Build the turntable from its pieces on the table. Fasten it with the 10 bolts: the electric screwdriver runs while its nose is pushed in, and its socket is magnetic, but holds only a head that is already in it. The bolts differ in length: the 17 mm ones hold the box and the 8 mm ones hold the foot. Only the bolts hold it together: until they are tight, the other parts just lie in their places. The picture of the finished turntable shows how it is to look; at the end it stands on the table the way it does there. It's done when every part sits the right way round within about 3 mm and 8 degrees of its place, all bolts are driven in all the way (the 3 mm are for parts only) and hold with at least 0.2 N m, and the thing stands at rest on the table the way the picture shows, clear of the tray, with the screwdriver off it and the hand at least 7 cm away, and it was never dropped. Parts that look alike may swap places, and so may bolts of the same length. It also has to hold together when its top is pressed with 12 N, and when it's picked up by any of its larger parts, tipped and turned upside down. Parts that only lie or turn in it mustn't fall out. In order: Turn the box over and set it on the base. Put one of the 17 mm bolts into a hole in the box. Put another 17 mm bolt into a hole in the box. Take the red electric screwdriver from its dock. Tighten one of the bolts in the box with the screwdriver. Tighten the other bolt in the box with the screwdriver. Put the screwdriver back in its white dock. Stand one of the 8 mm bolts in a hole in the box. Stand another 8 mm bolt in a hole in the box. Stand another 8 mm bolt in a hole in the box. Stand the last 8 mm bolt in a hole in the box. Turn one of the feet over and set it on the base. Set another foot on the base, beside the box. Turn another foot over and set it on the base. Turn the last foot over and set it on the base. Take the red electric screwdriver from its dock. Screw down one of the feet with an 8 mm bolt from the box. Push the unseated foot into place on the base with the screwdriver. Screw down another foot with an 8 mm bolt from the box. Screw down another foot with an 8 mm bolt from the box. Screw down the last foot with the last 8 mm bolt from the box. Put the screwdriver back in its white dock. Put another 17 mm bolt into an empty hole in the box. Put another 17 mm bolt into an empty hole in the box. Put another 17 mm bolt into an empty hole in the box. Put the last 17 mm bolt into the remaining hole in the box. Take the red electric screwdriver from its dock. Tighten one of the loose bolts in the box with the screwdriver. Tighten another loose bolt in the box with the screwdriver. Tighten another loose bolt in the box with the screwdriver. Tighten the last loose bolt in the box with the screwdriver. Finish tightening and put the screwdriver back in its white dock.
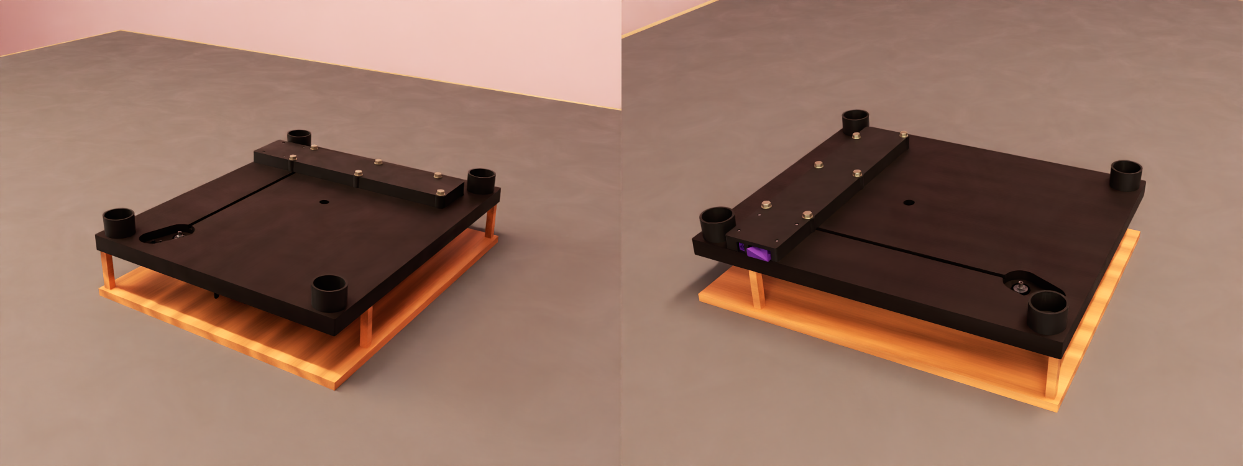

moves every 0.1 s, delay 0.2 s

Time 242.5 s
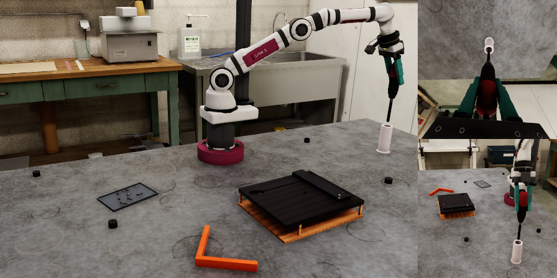C520 R669568584538592507477502597034

hold
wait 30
R499498499
R498496495500501500500
R495496487500502500500
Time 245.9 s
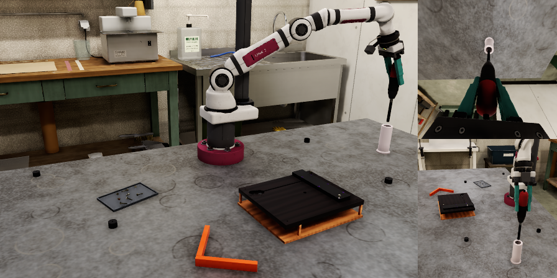C520 R669568584538592507477502597034

R490497475500503500500
R485498465500505500500
R481500458500507501500
R478502455500507501500
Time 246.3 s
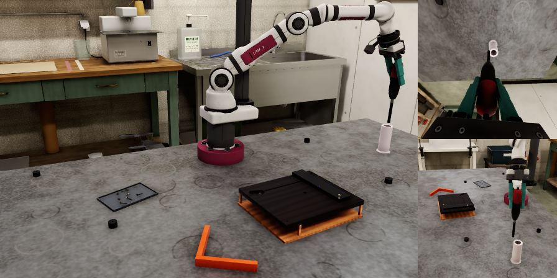C520 R666567576539592506480502598034

R475502454499507501500
R473502455499507501500
R472503457500508501500
R470503459500508501500
